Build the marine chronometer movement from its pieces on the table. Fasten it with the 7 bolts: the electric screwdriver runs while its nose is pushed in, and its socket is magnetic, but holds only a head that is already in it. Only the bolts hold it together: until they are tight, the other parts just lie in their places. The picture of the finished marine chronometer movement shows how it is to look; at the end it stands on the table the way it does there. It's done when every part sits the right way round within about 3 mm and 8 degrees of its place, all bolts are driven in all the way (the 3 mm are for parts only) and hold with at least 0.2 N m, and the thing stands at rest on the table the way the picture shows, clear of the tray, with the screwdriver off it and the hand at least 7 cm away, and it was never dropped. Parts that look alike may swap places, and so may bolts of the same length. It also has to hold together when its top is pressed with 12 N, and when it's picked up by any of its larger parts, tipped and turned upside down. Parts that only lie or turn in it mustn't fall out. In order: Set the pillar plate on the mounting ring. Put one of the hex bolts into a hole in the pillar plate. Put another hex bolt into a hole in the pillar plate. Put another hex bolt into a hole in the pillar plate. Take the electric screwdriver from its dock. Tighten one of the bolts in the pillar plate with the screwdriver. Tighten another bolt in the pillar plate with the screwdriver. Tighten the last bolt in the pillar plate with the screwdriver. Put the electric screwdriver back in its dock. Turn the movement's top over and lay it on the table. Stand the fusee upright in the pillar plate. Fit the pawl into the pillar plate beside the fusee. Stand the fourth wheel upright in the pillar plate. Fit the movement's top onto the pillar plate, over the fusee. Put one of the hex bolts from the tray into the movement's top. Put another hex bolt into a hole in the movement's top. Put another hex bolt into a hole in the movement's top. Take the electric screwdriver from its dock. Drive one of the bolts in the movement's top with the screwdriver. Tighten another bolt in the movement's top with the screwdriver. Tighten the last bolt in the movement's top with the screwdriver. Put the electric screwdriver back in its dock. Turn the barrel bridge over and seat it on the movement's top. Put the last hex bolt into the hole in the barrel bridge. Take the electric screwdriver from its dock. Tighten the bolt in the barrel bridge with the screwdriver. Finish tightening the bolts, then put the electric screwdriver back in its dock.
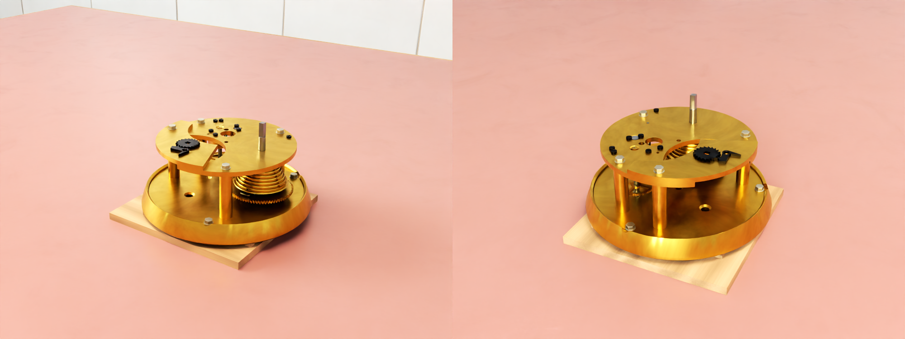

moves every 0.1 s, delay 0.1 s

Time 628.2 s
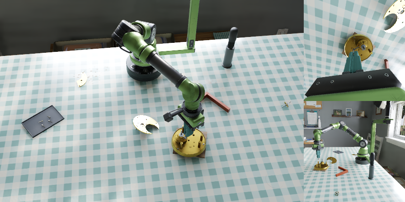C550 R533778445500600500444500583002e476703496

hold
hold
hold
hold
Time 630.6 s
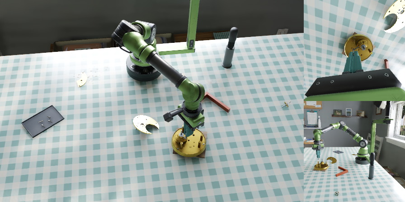C550 R533778445500600500444500583002e476703496

hold
hold
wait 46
R500501500499500501500
R500502500498498502500
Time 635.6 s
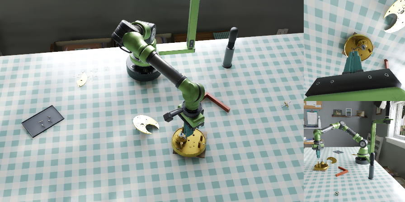C550 R533778445500600500444500583002e477702496

R501503500498496503500
R501503500498496503500e502501499
R500503501497496503500
R500503501497496504500
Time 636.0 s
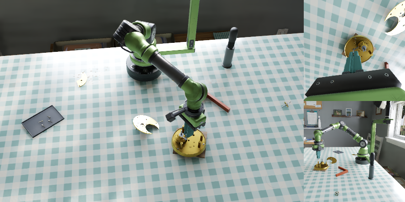C550 R533780445495600496440500580002e478702496

R500502501498496503500
R500502501499497502500
R499503500
R500505500
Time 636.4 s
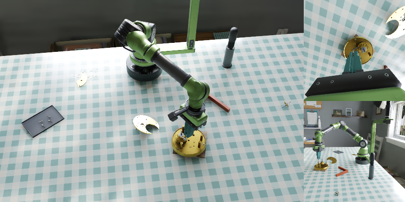C550 R533780446492599494436500577002e479702496

R500507500
R500509501
R499512501
R499513500
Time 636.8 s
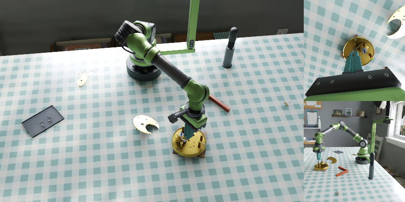C550 R533784446492599494436500577002e479703495

R499513500
R499511500
R499508499
R500505499
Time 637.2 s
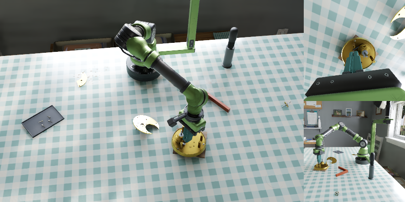C550 R533789446492600494436500577002e479705494

hold
hold
R499500500
hold
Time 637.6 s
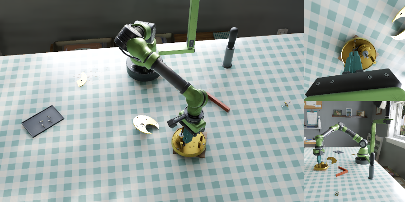C550 R533790446492600494436500577002e479705493

hold
hold
hold
hold
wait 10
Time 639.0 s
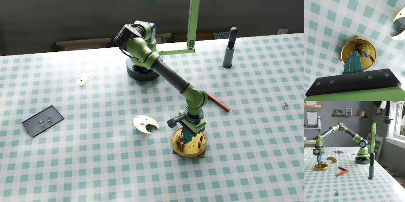C550 R532790446492600494436500577002e479705493

hold
hold
hold
hold
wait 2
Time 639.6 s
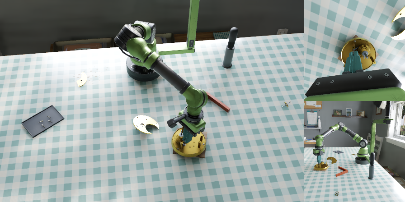C550 R532790446492600494437500577002e479705493

hold
hold
hold
hold
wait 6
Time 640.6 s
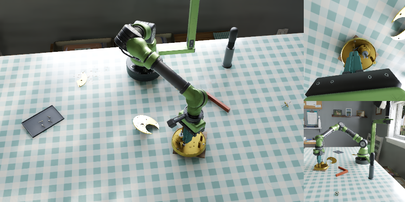C550 R532790446492599494436500577002e479705493

hold
hold
hold
hold
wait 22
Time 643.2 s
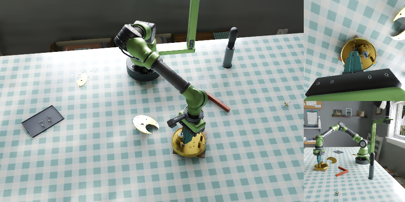C550 R532790446492599494436500577002e479705493

hold
hold
hold
hold
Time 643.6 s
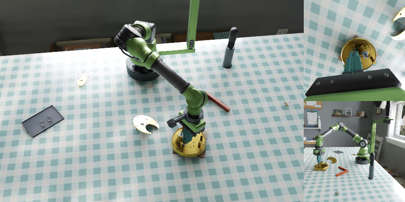C550 R532790446492599494436500577002e479705493

hold
hold
hold
hold
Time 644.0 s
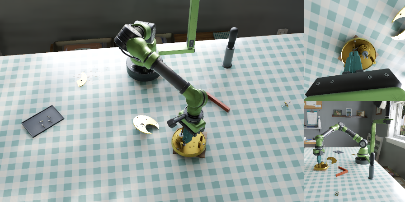C550 R532790446492599494436500577002e479705493

hold
hold
hold
hold
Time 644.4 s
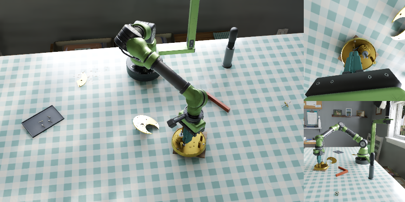C550 R532790446492599494436500577002e479705493

hold
hold
hold
hold
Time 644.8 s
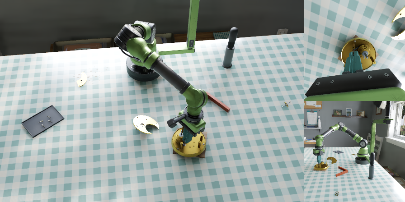C550 R532790446492599494436500577002e479705493

hold
hold
hold
hold
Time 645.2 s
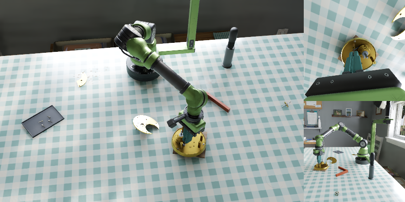C550 R532790446492599494436500577002e479705493

hold
hold
hold
hold
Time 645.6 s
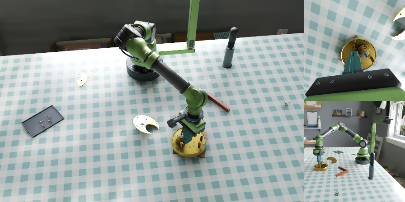C550 R532790446492599494436500577002e479705493

hold
hold
hold
hold
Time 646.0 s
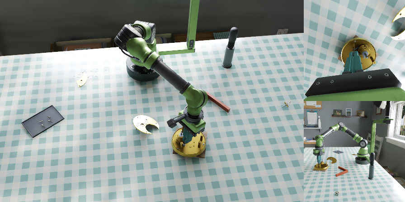C550 R532790446492599494436500577002e479705493

hold
hold
hold
hold
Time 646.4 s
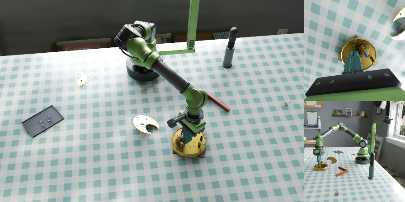C550 R532790446492599494436500577002e479705493

hold
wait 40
R500501500
hold
R500502500
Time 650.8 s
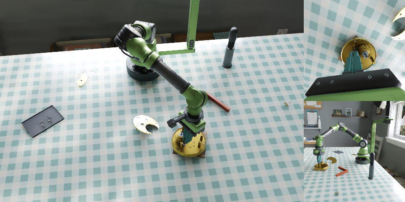C550 R532790446492599494436500577002e479705493

R500503500
R500503500
R500502500
R500502500
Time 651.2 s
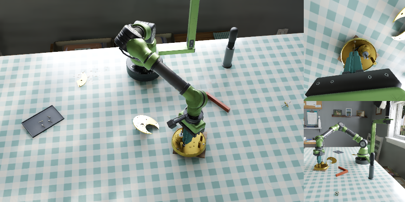C550 R532791446492599494436500577002e479706493

R500503500
hold
hold
hold
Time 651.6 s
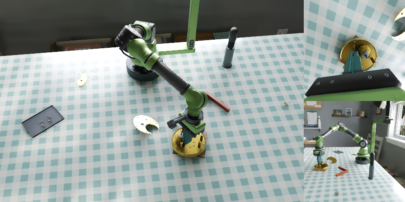C550 R532791446492599494437500577002e479706493

hold
hold
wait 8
R501501499
hold
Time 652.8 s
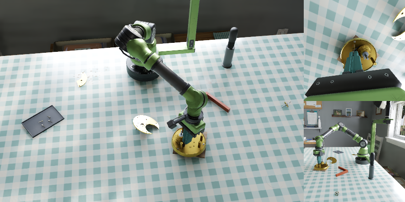C550 R532791446492599494437500577002e479706493

R501501500
Re496503499
hold
R500502500
